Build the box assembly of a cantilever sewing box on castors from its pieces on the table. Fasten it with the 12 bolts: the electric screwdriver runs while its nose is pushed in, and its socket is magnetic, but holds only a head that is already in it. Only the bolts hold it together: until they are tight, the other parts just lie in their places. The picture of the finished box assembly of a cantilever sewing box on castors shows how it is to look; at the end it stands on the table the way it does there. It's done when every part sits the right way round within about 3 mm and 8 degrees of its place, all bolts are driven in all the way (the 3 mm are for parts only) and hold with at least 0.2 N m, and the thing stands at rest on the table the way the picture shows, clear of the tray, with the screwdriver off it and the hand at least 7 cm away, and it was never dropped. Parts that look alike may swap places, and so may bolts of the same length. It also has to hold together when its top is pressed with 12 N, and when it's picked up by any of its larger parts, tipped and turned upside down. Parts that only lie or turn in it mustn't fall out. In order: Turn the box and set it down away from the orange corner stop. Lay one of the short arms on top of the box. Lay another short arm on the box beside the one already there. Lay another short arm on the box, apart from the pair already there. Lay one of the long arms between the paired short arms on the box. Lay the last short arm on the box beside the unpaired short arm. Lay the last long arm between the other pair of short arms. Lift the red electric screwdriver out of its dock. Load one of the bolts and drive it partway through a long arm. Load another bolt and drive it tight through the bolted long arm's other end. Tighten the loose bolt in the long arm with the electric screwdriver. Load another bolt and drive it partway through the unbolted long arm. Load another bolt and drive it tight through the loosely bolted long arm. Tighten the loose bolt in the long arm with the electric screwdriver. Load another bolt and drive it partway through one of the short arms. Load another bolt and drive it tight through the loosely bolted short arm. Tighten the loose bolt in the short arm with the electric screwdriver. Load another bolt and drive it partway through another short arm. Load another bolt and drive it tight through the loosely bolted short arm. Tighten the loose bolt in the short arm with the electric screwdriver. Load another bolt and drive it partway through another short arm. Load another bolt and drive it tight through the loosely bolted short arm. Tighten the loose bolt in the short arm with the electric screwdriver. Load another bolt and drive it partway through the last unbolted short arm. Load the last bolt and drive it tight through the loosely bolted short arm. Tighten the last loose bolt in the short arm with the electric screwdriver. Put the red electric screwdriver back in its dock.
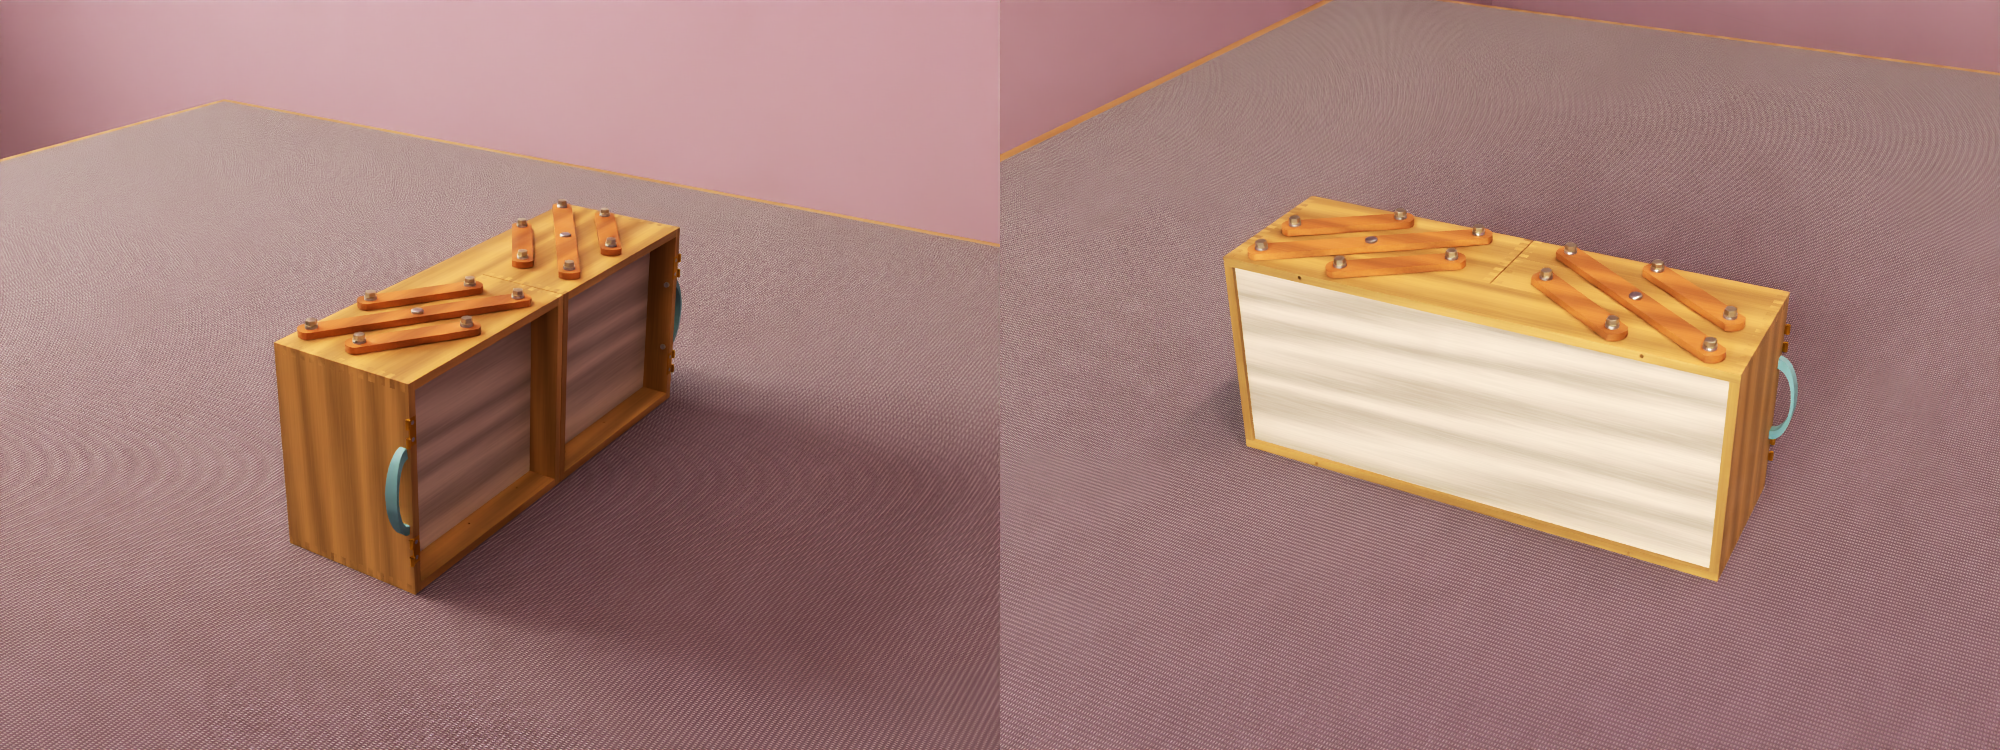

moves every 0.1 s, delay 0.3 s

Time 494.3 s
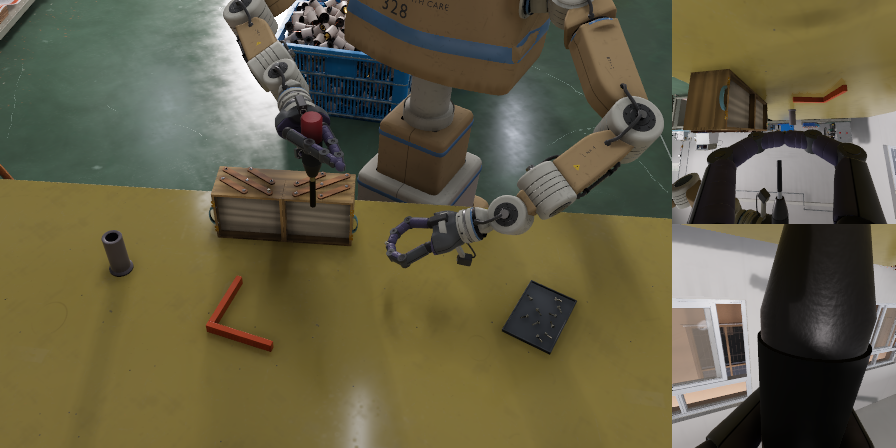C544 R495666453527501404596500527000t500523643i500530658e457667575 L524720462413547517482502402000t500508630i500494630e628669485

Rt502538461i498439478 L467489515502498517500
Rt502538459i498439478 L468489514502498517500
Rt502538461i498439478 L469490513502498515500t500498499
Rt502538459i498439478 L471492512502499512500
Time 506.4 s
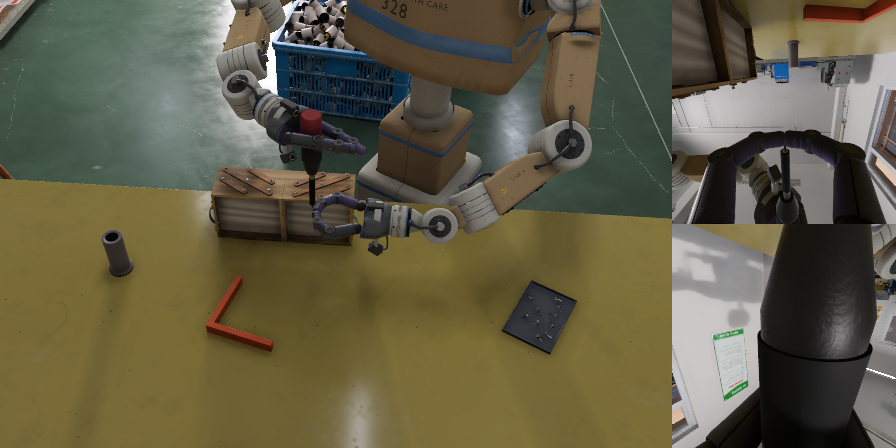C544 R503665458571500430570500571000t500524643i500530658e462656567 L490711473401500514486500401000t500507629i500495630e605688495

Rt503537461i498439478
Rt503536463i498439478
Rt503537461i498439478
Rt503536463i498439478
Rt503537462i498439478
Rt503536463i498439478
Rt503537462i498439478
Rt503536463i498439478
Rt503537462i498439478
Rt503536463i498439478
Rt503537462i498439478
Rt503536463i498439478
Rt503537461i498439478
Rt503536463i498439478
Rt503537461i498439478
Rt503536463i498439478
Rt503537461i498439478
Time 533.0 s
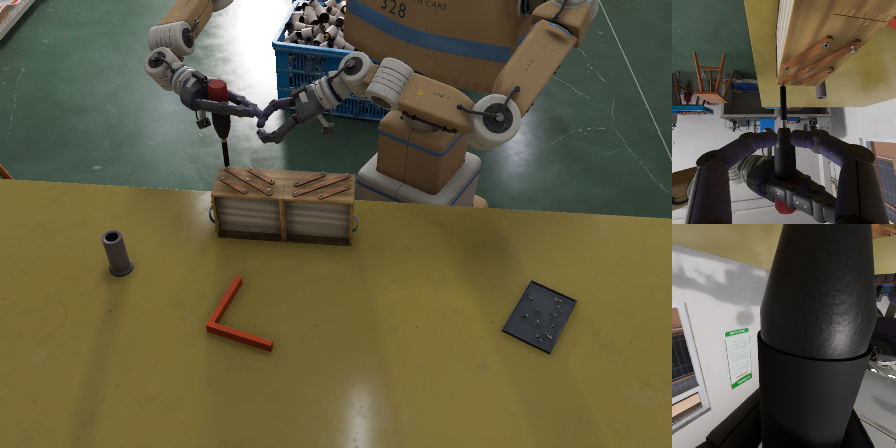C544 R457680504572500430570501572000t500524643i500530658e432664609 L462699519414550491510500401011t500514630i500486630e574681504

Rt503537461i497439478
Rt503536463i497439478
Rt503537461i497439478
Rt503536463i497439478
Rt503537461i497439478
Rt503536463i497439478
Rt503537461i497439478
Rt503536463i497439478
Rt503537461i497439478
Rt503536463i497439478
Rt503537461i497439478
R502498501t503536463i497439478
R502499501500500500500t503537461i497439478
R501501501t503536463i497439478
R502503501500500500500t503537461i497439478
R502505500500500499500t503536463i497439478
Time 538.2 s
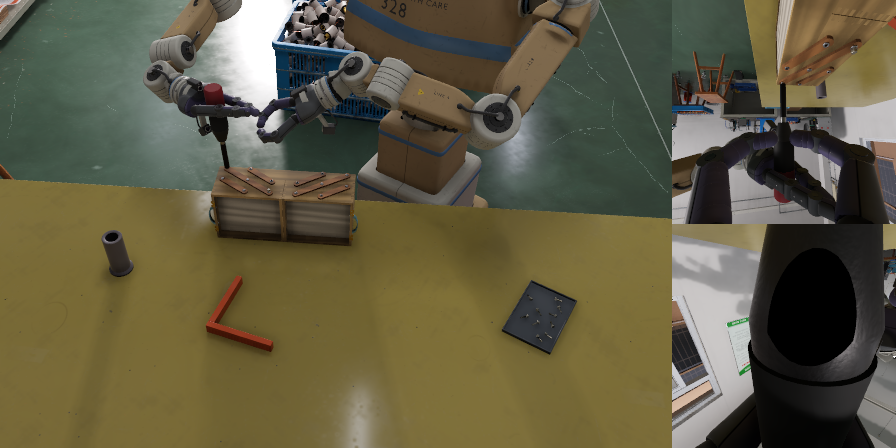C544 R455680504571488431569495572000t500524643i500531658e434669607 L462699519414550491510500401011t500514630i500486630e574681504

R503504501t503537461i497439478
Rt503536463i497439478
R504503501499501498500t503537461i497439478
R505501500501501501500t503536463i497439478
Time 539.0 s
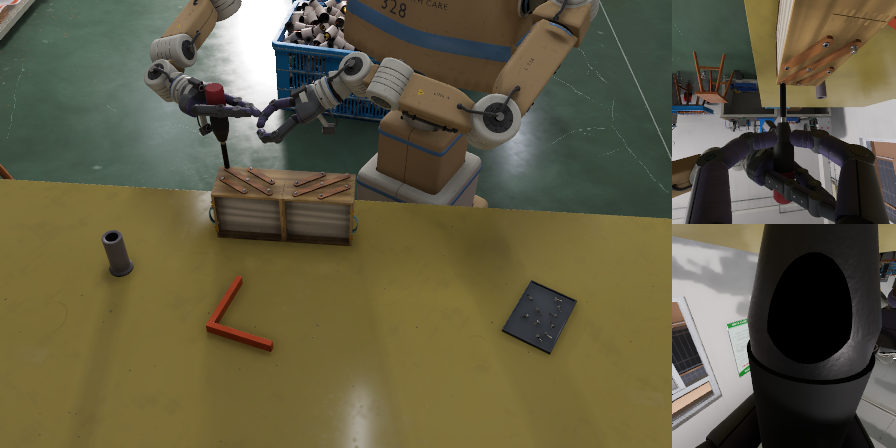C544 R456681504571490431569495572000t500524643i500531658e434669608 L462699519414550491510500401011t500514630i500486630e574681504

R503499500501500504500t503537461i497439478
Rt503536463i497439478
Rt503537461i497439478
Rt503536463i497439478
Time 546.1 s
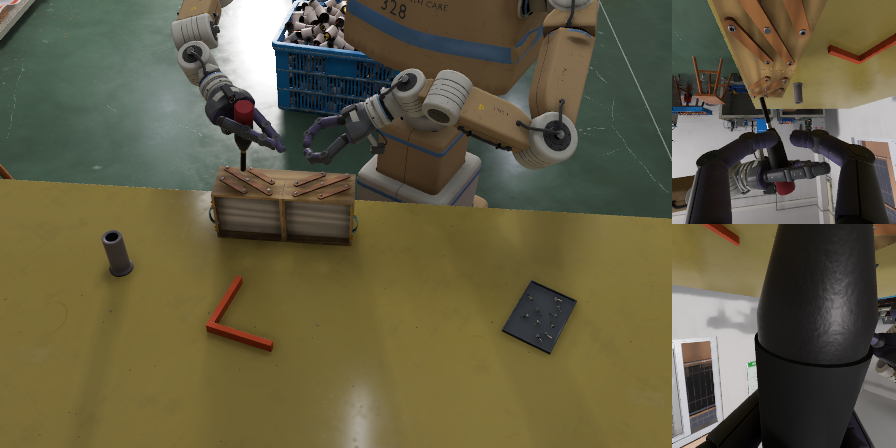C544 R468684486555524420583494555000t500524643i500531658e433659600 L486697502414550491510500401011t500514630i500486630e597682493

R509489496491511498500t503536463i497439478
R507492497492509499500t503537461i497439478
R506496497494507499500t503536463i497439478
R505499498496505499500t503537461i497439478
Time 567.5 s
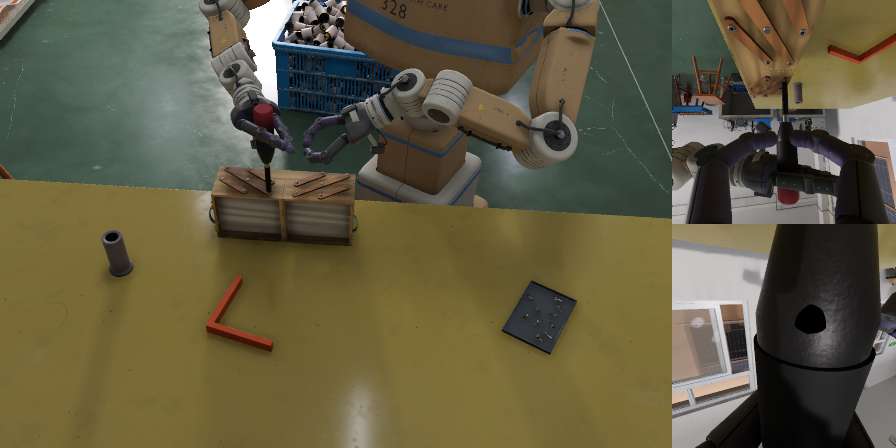C544 R473680481532496405595499533000t500524643i500531658e439676603 L486697502414550491510500401011t500514630i500486630e597682493

R500506500502500498500t504536463i497439478
R500507500503500498500t504537461i497439478
R501508500503500498500t504536463i497439478
R501507500t504537461i497438478
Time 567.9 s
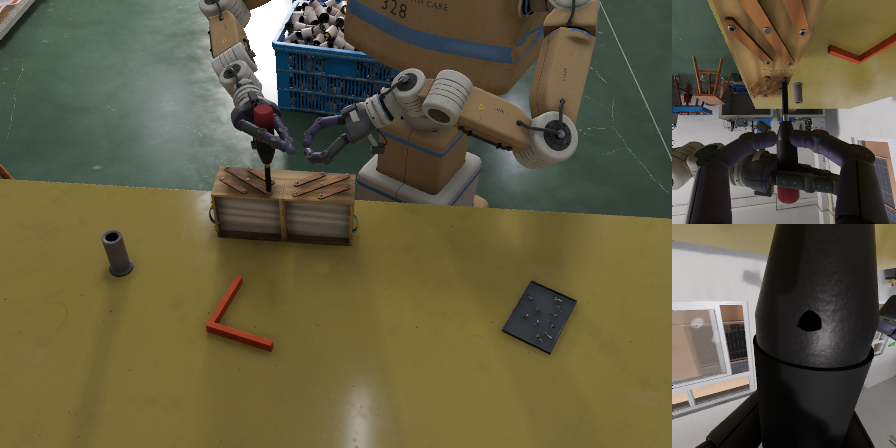C544 R473681481533497406594498533000t500524643i500531658e439676603 L486697502414550491510500401011t500514630i500486630e597682493

R501507501501501499500t504536463i497438478
R501506502501501499500t504537461i497439478
Rt504536463i497439478
Rt504537461i497439478
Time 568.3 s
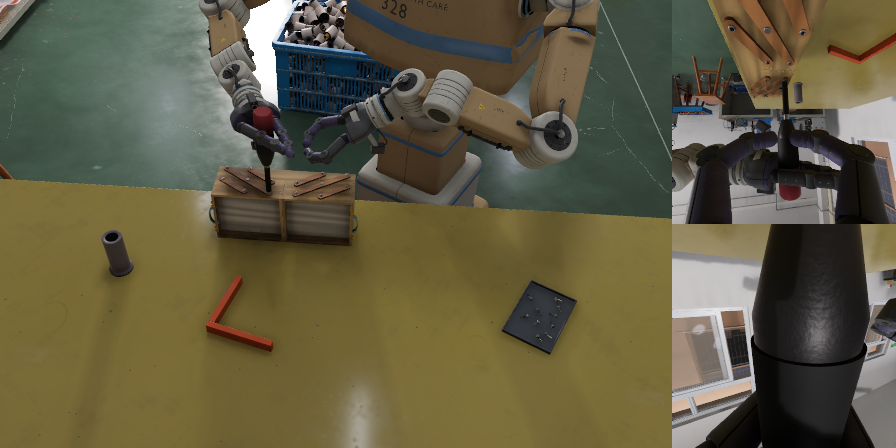C544 R473682481533500406594496533000t500524643i500531658e439675602 L486697502414550491510500401011t500514630i500486630e597682493

R502505501t504536463i497438478
Rt504537461i497438478
R501505501t504536463i497439478
Rt504537461i497439478
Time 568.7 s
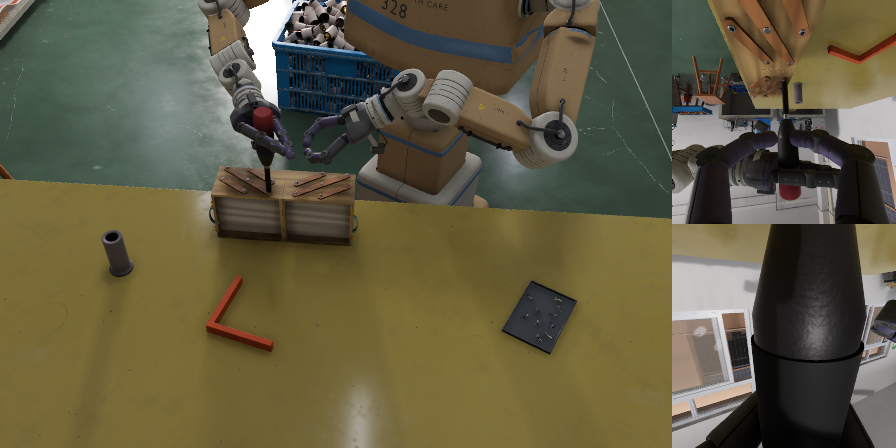C544 R473683481532502405595495532000t500524643i500531658e439675603 L486697502414550491510500401011t500514630i500486630e597682493

R501505502t504536463i497439478
Rt504537461i497438478
Rt504536463i497438478
Rt504537461i496439478
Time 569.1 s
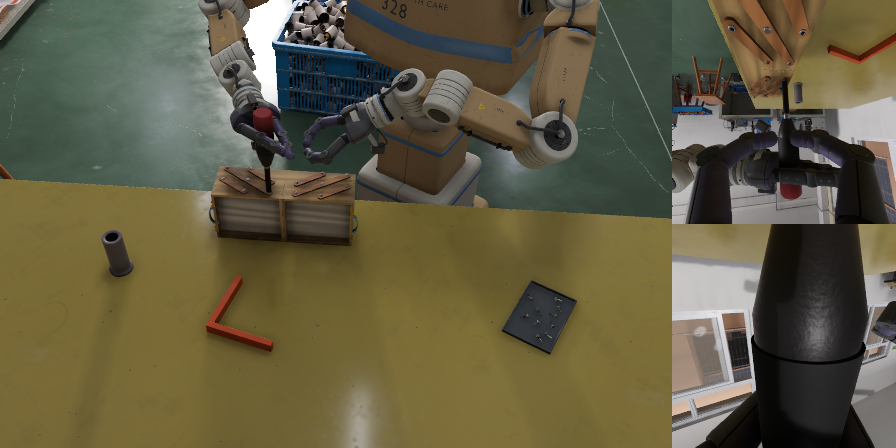C544 R473683480532502405595495532000t500524643i500531658e439675602 L486697502414550491510500401011t500514630i500486630e597682493

R502505502t504536463i496439478
Rt504537461i496439478
R501505502t504536463i496438478
Rt504537461i496438478
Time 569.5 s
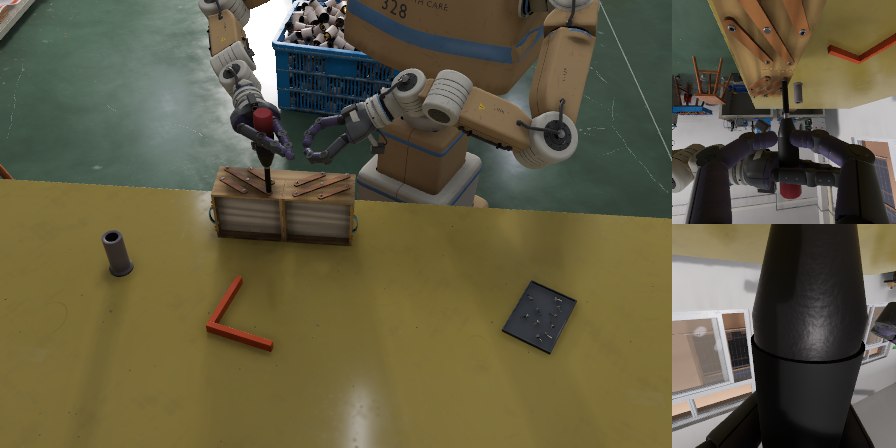C544 R473683480532502405595495532000t500524643i500531658e439675602 L486697502414550491510500401011t500514630i500486630e597682493

Rt504536463i496439478
Rt504537461i496439478
R501505502499500499500t504536463i496439478
R501503502t504537461i496438478
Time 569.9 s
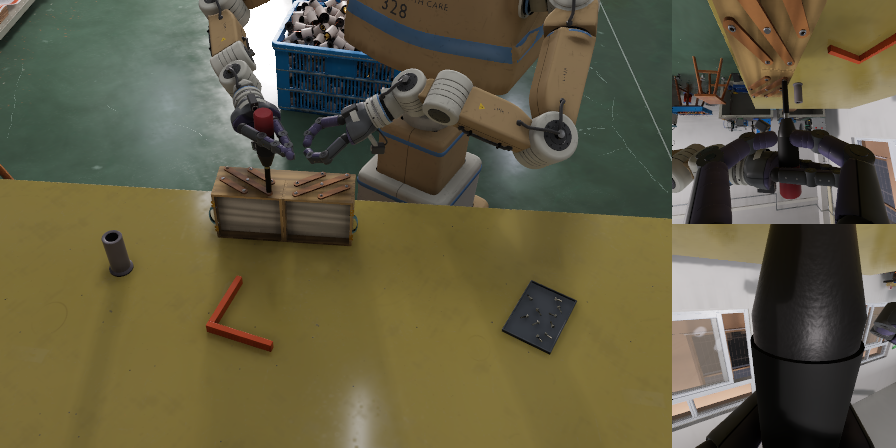C544 R473683481532502405595495532000t500524643i500531658e439675602 L486697502414550491510500401011t500514630i500486630e597682493

R501500502499500500500t504536463i496438478
R501497503498500500500t504537461i496439478
R502495503497500501500t504536463i496439478
R502495503496500501500t504537461i496439478
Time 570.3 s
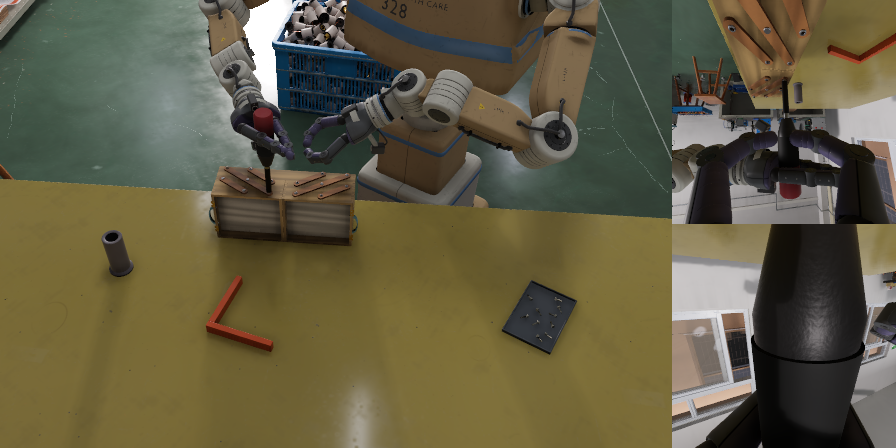C544 R473683481533502405594496532000t500524643i500531658e439675602 L486697502414550491510500401011t500514630i500486630e597682493

R502496502496500501500t504536463i496438478
R501496502t504537461i496438478
R501497501t504536463i496438478
Rt504537461i496439478
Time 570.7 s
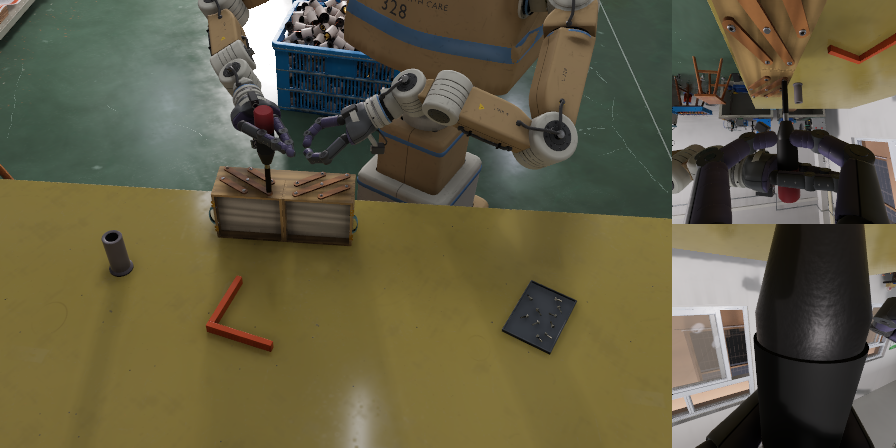C544 R473681481533500406594498533000t500524643i500531658e438675603 L486697502414550491510500401011t500514630i500486630e597682493

Rt504536463i496439478
Rt504537461i496439478
Rt504536463i496438478
Rt504537461i496438478
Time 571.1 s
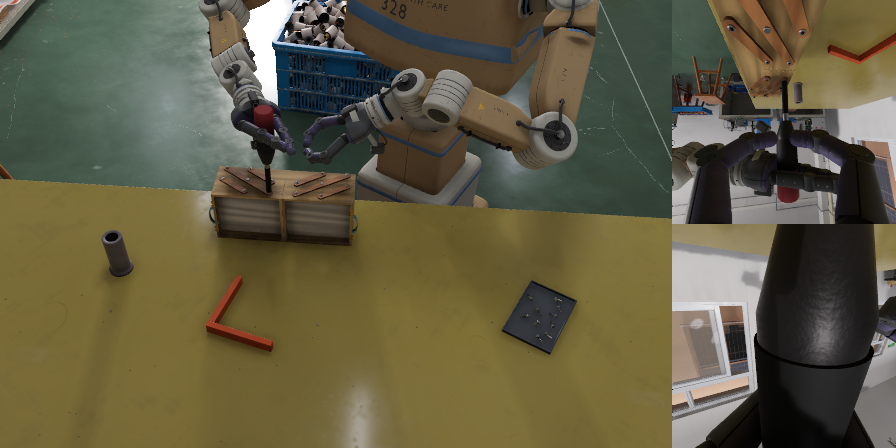C544 R473681481533497406594499533000t500524643i500531658e439676603 L486697502414550491510500401011t500514630i500486630e597682493

Rt504536463i496438478
Rt504537461i496439478
Rt504536463i496439478
Rt504537461i496439478
Rt504536463i496438478
Rt504537461i496438478
Rt504536463i496438478
Rt504537461i496439478
Rt504536463i496439478
Rt504537461i496439478
Rt504536463i496438478
Rt504537461i496438478
Rt504536463i496438478
Rt504537461i496439478
Rt504536463i496439478
Rt504537461i496439478
Rt504536463i496438478
Rt504537461i496438478
Rt504536463i496438478
Rt504537461i496439478
Rt504536463i496439478
Rt504537462i496439478
Rt504536463i496438478
Rt504537461i496438478
Rt504536463i496439478
Rt504537461i496439478
Rt504536463i496439478
Rt504537461i496439478
Rt504536463i496439478
Rt504537461i496439478
Rt504536463i496439478
Rt504537461i496439478
Rt504536463i496439478
Rt504537461i496439478
Rt504536463i496439478
Rt504537461i496439478
Rt504536463i496439478
Rt504537461i496439478
Rt504536463i496439478
Rt504537461i496439478
Rt504536463i496439478
Rt504537461i496439478
Rt504536463i496439478
Rt504537461i496439478
Rt504536463i496439478
Rt504537461i496439478
Rt504536462i496439478
Rt504537461i496439478
Rt504536462i496438478
Rt504537461i496438478
Rt504536462i496438478
Rt504537461i496438478
Rt504536462i496438478
Rt504537461i496438478
Rt504536463i496439478
Rt504537461i496438478
Rt504536463i496438478
Rt504537461i496438478
Rt504536463i496439478
Rt504537461i496439478
Rt504536463i496438478
Rt504537461i496438478
Rt504536463i496438478
Rt504537461i496439478
Rt504536463i496439478
Rt504537461i496438478
Rt504536463i496438478
Rt504537461i496438478
Rt504536463i496439478
Rt504537461i496439478 L504500499499500499500
Rt504536463i496438478 L510502497497502498500
R502498500t504537461i496438478 L520505492495504495500i500501500
R502499499502500501500t504536463i496438478 L532510486493506492500
R504502494506500503500t504537461i496439478 L541514481492508490500t500499500
R507505488510500505500t504536463i496439478 L546516480491510488500i500501500
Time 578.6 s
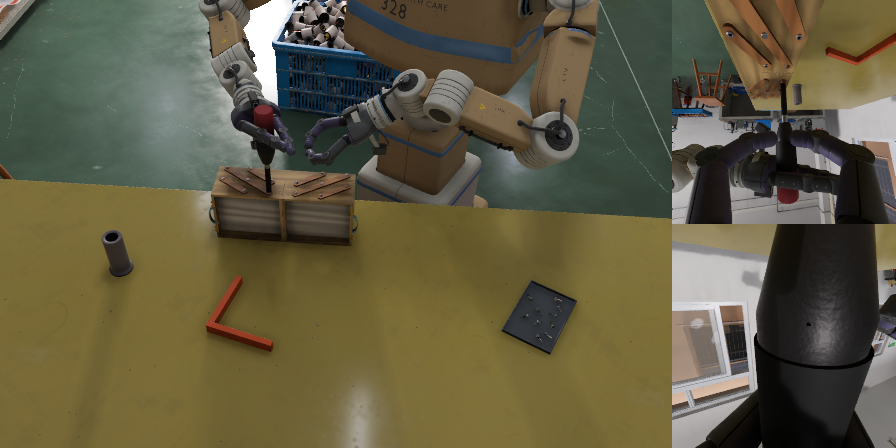C544 R473681481533497406594499533000t500524643i500531658e439676603 L488698501415551491509498400011t500514630i500486630e598682492

R510508484513500506500t504537461i496438478 L546516480490510488500t500499499i500502499
R510510482516500507500t504536463i496438478 L545516480490510488500t500498499i500503499
R509512482517500508500t504537461i496438478 L545516481491511488500
R509513482517501508500t504536463i496439478 L545515481492512488500
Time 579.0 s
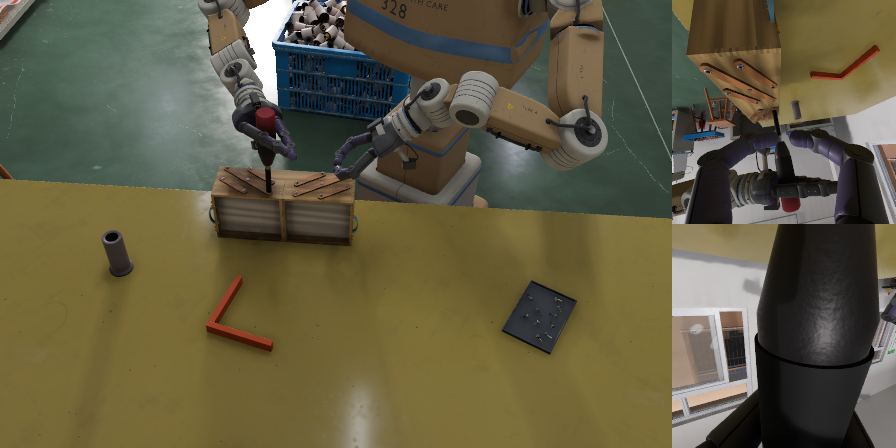C544 R474682479533505406594500533000t500524643i500531658e439673600 L503704494422562493498487401010t500514630i500487630e609677487

R508512485515501507500t504537461i496439478 L544514482492512489500t500499500i500502500
R506509489511500505500t504536463i496438478 L544513483492512489500t500499500
R504502494508500504500t504537461i496438478 L546513483493512488500i500501500
R502495498t504536463i496438478 L546514482493512488500t500500501i500499501
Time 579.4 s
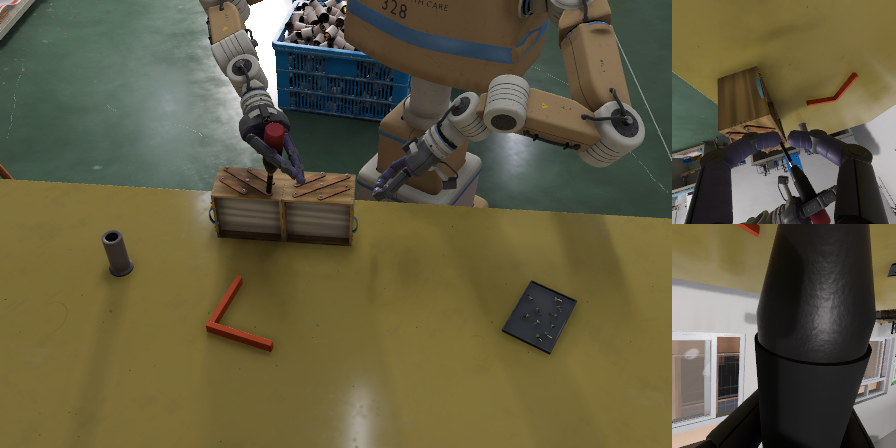C544 R478689471531529410594503533000t500524643i500531658e442665589 L523711486432573496479476405006t500512629i500489630e622672485

R501488500t504537461i496439478 L546515481494513488500
R503484500499500499500t504536463i496439478 L546517481494514488500e518484500
R506480497496501498500t504537461i496438478 L544516481495514489500
R510477493492501497500t504536463i496438478 L544515480495514489500e512485500
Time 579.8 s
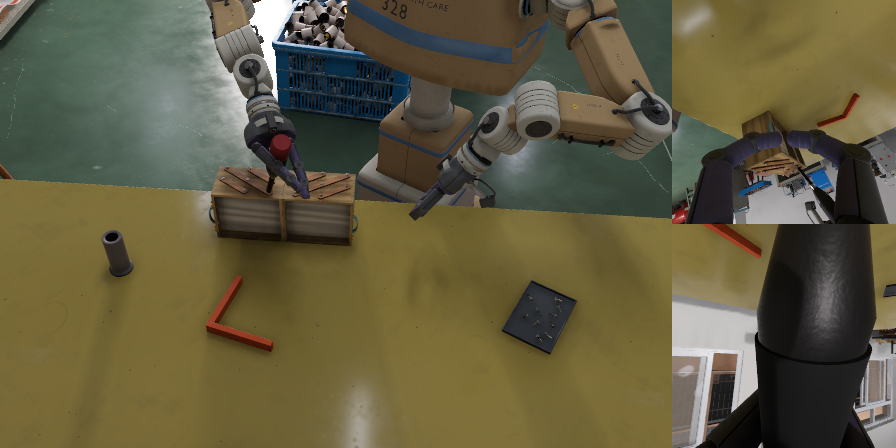C544 R480691467528541413594505533000t500524643i500531658e445660583 L542718479444583499459471413004t500511629i500490630e633666485

R513476490490501496500t504537461i496438478 L543515481495514489500
R514475488488502495500t504536463i496439478 L543515481495514489500e506487499
R515474487487502494500t504537461i496439478e511507491 L543515482496514490500
R516474487487502494500t504536463i496438478 L544515481497514490500e502488498
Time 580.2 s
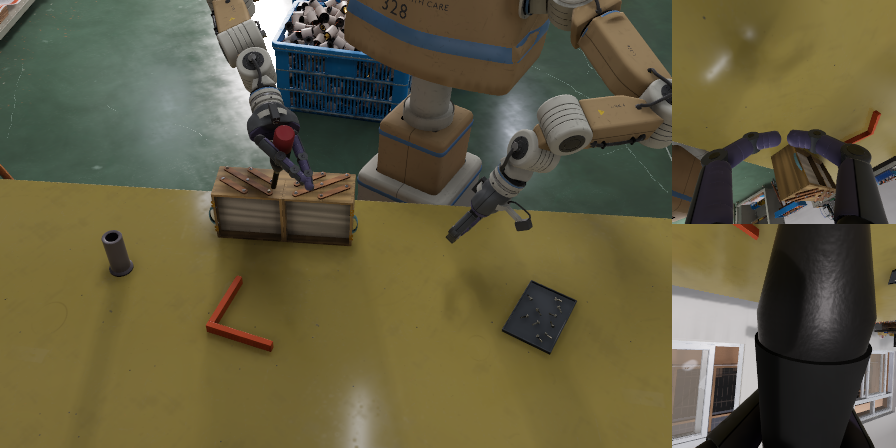C544 R482684465529535411595504532000t500524643i500531658e445659582 L561725471458591502438474426005t500511630i500489630e641660486

R516474488487502494500t504537461i496438478 L544515482497515489500
R516475489487502494500t504536463i496438478 L545514481498515489500e496487496
R514478491489501495500t504537461i496439478 L545514482498515489500
R510484494493501497500t504536463i496439478 L546515481498515489500
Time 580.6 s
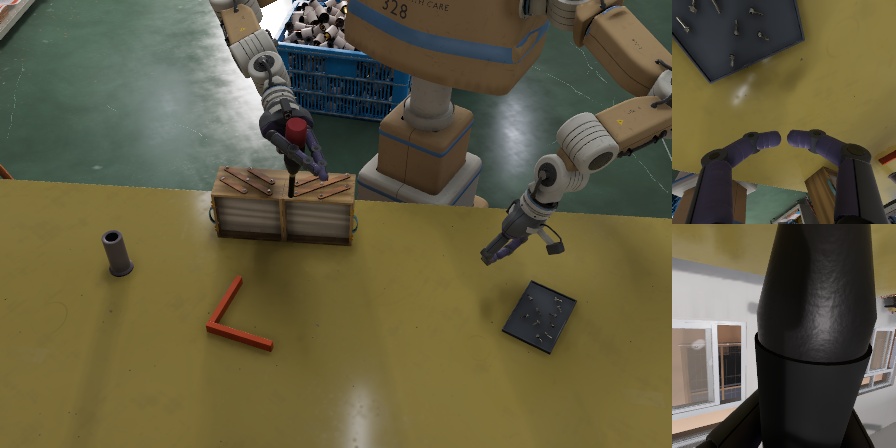C544 R489674459529516406596502529000t500524643i500531658e449663579 L580733463472596505421480442005t500511630i500489630e644655486

R506490497496501498500t504537461i496438478 L541517485499514490500
Rt504536463i496438478 L534518487500512492500
Rt504537461i496438478 L523515491499508494500
Rt504536463i496439478 L512511496499504497500
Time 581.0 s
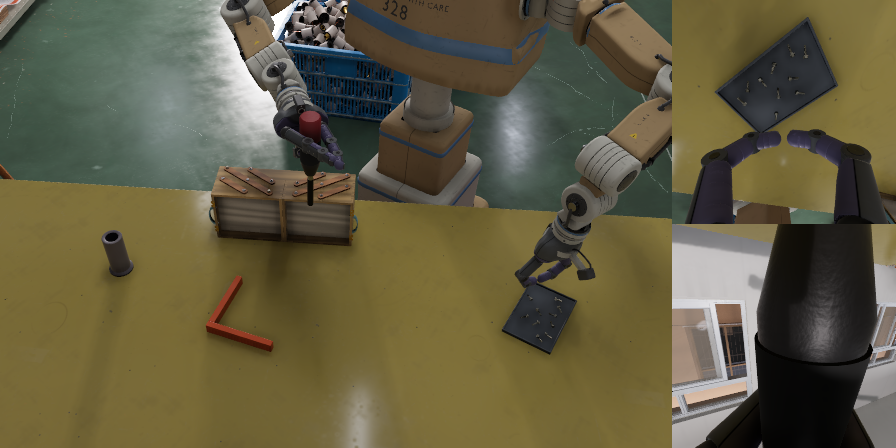C544 R495665454528499404596499528000t500524643i500531658e455667575 L600740455488599508409492460005t500511630i500489630e644652485

Rt504537461i496439478 L505506499499502498500
Rt504536463i496438478 L501502501
Rt504537461i496438478
Rt504536463i496438478
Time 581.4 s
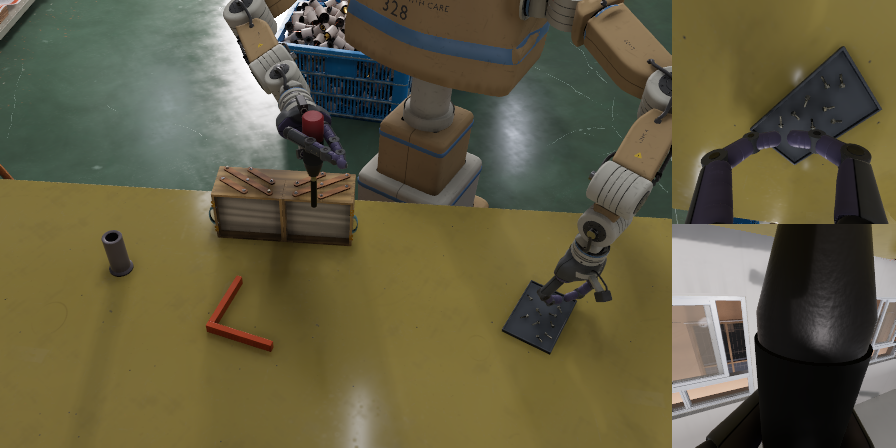C544 R495665453527497404596499527000t500524643i500531658e456667575 L611747450497600509404500472005t500511630i500489630e640654484

Rt504537461i496439478
Rt504536463i496439478
Rt504537461i496438478
Rt504536463i496438478
Rt504537461i496438478
Rt504536463i496439478
Rt504537461i496439478
Rt504536463i496438478
Rt504537461i496438478
Rt504536463i496438478
Rt504537461i496439478
Rt504536463i496439478
Rt504537461i496438478
Rt504536463i496438478
Rt504537461i496438478
Rt504536463i496439478
Rt504537461i496439478
Rt504536463i496438478
Rt504537461i496438478
Rt504536463i496438478
Rt504537461i496439478
Rt504536463i496439478
Rt504537461i496438478
Rt504536463i496438478
Rt504537461i496438478
Rt504536463i496439478
Rt504537461i496439478
Rt504536463i496438478
Rt504537461i496438478
Rt504536463i496438478
Rt504537461i496439478
Rt504536463i496439478
Rt504537461i496438478
Rt504536463i496438478
Rt504537461i496438478
Rt504536463i496439478
Rt504537461i496439478
Rt504536463i496438478
Rt504537461i496438478
Rt504536463i496438478
Rt504537461i496439478
Rt504536463i496439478
Rt504537461i496438478
Rt504536463i496438478
Rt504537461i496438478
Rt504536463i496439478
Rt504537461i496439478
Rt504536463i496438478
Rt504537461i496438478
Rt504536463i496438478
Rt504537461i496439478
Rt504536463i496439478
Rt504537461i496438478
Rt504536463i496438478
Rt504536461i496438478
Rt504536463i496439478
Rt504536461i496438478
Rt504536463i496438478
Rt504536462i496438478
Rt504536463i496438478
Rt504536462i496438478
Rt504536463i496438478
Rt504536462i496438478
Rt504536464i496438478
Rt504536462i496438478
Rt504536464i496438478
Rt504537462i496439478
Rt504536463i496439478
Rt504537461i496439478
Rt504536463i496438478
Rt504537461i496438478
Rt504536463i496438478
Rt504537461i496438478
Rt504536463i496438478
Rt504537461i496438478
Rt504536463i496438478
Rt504537461i496439478
Rt504536463i496438478
Rt504537461i496438478
Rt504536463i496438478
Rt504537461i496438478
Rt504536463i496438478
Rt504537461i496438478
Rt504536463i496438478
Rt504537461i496439478
Rt504536463i496438478
Rt504537461i496438478
Rt504536462i496438478
Rt504537461i496438478
Rt504536462i496438478
Rt504536462i496438478
Rt504537461i496438478
Rt504536462i496438478
Rt504536462i496438478
Rt504537461i496438478
Rt504536462i496438478
Rt504537461i496438478
Rt504536462i496438478
Rt504537461i496438478
Rt504536462i496438478
Rt504537461i496438478
Rt504536462i496438478
Rt504537461i496438478
Rt504536462i496438478
Rt504537461i496438478
Rt504536462i496438478
Rt504537461i496438478
Rt504536462i496438478
Rt504537461i496438478
Rt504536462i496438478
Rt504537461i496438478
Rt504536462i496438478
Rt504537461i496438478
Rt504536462i496438478
Rt504537461i496438478
Rt504536462i496438478
Rt504537461i496438478
Rt504536462i496438478
Rt504537461i496438478
Rt504536462i496438478
Rt504537461i496438478
Rt504536462i496438478
Rt504537461i496438478
Rt504536462i496438478
Rt504537461i496438478
Rt504536462i496438478
Rt504537461i496438478
Rt504536462i496438478
Rt504537461i496438478
Rt504536462i496438478
Rt504537461i496438478
Rt504536462i496438478
Rt504537461i496438478
Rt504536462i496438478
Rt504537461i496438478
Rt504536462i496438478 L500501502
Rt504537461i496438478 L500504502500499500500
Rt504536462i496438478 L500507503
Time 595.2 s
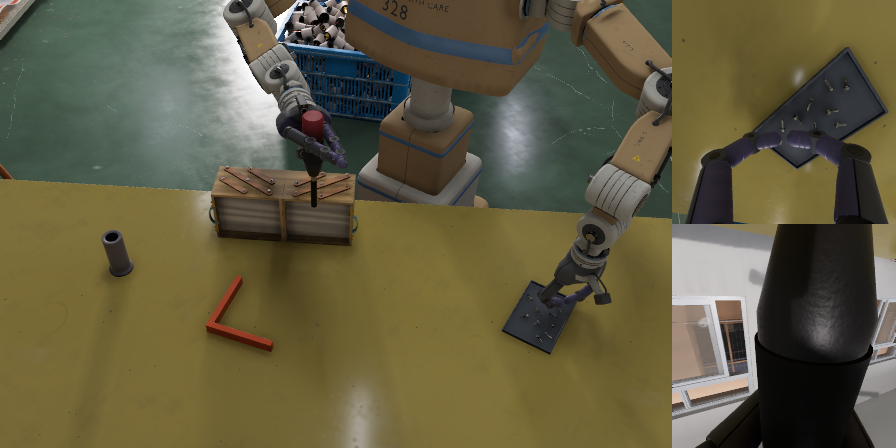C544 R495665453527497404596499527000t500524643i500531658e456667575 L611748450498600508404500473005t500511630i500489630e640654484

Rt504537461i496438478 L501508503500499500500
Rt504536462i496438478 L501507503500499500500
Rt504537461i496438478 L500506502
Rt504536462i496438478 L500505502
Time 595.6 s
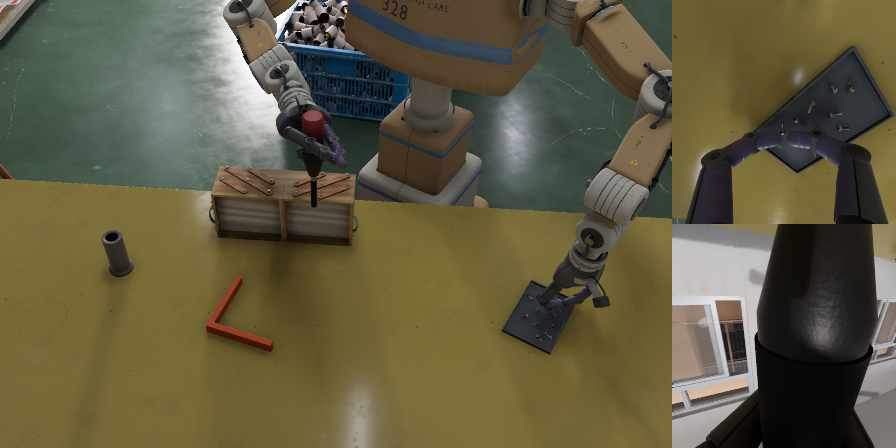C544 R495665453527497404596499527000t500524643i500531658e456667575 L611750450498600509404501472005t500511630i500489630e639656484

Rt504537461i496438478 L500504502
Rt504536462i496438478
Rt504537461i496438478 Lt500495500i500504500
R500498502t504536462i496438478
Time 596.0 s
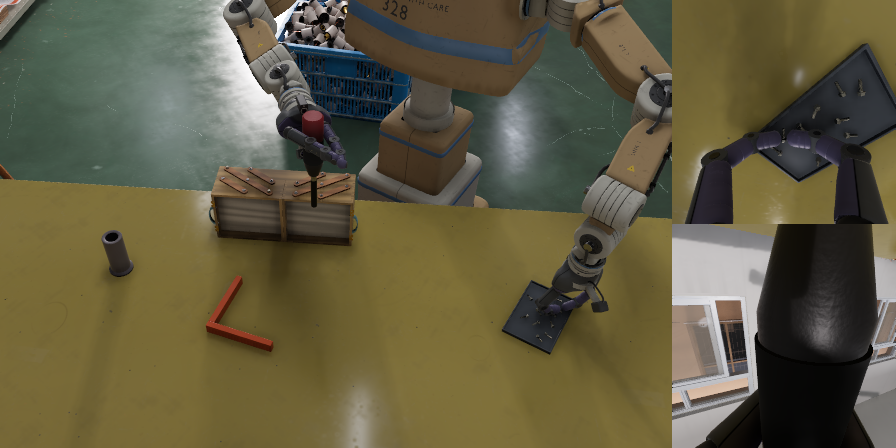C544 R495665453527497404596499527000t500524643i500531658e456667575 L611754451498600509404501471005t500511630i500489630e639657484

Rt504537461i496438478 Li500504500
Rt504536462i496438478 Lt500499500
Rt504537461i496438478 Lt500500499i500503499
Rt504536462i496438478
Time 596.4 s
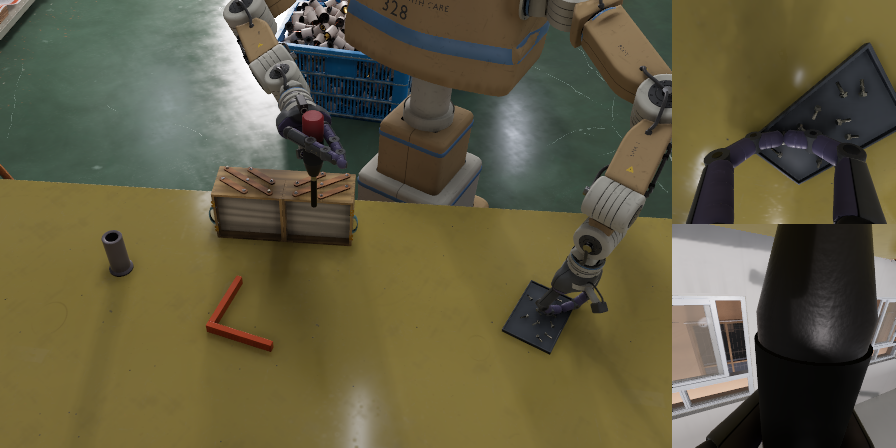C544 R495665453527497404596499527000t500524643i500531658e456667575 L611754450498600509404501471000t500507630i500492630e638658484

Rt504537461i496438478 L500498502t500499499
Rt504536462i496438478
Rt504537461i496438478
Rt504536462i496438478
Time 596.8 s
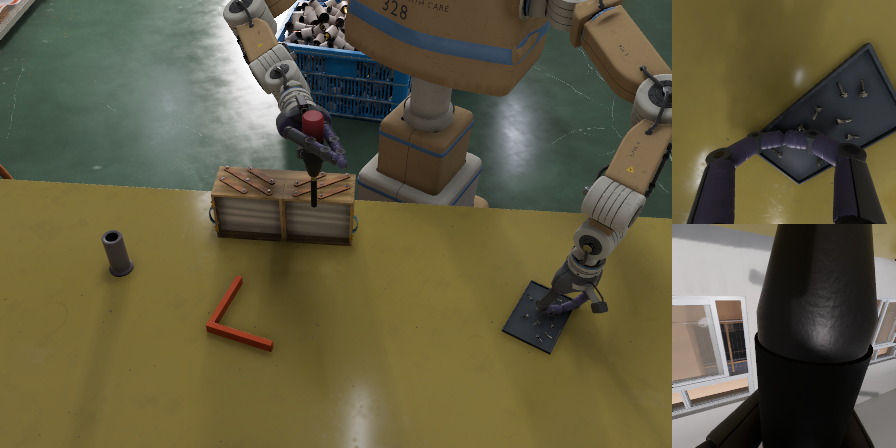C544 R495665453527497404596499527000t500524643i500531658e456667575 L611754451498600509404501471000t500508629i500493630e638658484

Rt504537461i496438478
Rt504536462i496438478
Rt504537461i496438478
Rt504536462i496438478
Rt504537461i496438478
Rt504536462i496438478
Rt504537461i496438478
Rt504536462i496438478
Rt504537461i496438478
Rt504536462i496438478
Rt504537461i496438478 L499496502
Rt504536462i496438478 L499492502
Rt504537461i496438478 L500486502
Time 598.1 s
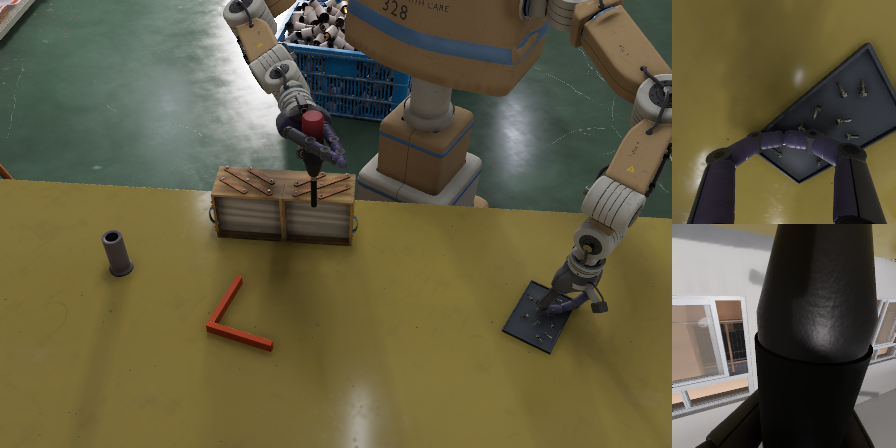C544 R495665453527497404596499527000t500524643i500531658e456667575 L611754451498600509404500471000t500507629i500493630e638658484

Rt504536462i496438478 L500483502
Rt504537461i496438478 L500484502
Rt504536462i496438478 L500488502
Rt504537461i496438478
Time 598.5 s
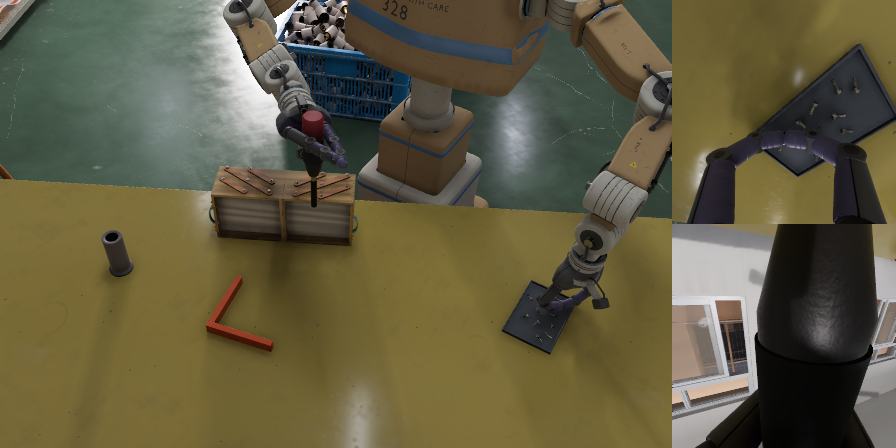C544 R495665453527497404596499527000t500524643i500531658e456667575 L611750451498600509404500471000t500507629i500493630e639656484

Rt504536462i496438478
Rt504537461i496438478 L500498502
Rt504536462i496438478
Rt504537461i496438478
